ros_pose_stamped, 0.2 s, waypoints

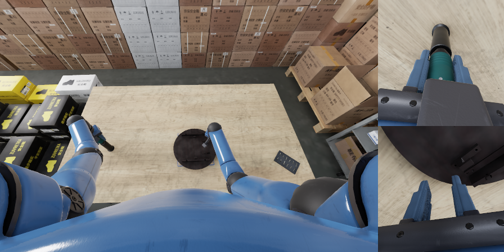R 514 -173 82, 18 -11 -98, 50 86 0, 35. L 491 561 144, 0 -1 -100, 64 -77 1, 37. Base. Camera 97 -2 993, 50 -1 -87, -2 -100 0
right_pose: {position: {x: 0.5141, y: -0.1731, z: 0.0818}, orientation: {x: 0.260, y: 0.960, z: -0.029, w: 0.101}}
right_gripper: {position: 0.0345}
left_pose: {position: {x: 0.4910, y: 0.5607, z: 0.1443}, orientation: {x: 0.941, y: 0.338, z: -0.002, w: 0.006}}
left_gripper: {position: 0.0366}
base: {forward: 0.0000, left: 0.0000, turn_left: 0.000}

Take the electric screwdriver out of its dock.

right_pose: {position: {x: 0.5141, y: -0.1726, z: 0.0820}, orientation: {x: 0.260, y: 0.960, z: -0.029, w: 0.101}}
left_pose: {position: {x: 0.4902, y: 0.5628, z: 0.1439}, orientation: {x: 0.941, y: 0.338, z: -0.003, w: 0.003}}
left_gripper: {position: 0.0266}
base: {forward: 0.0000, left: -0.0001, turn_left: 0.000}
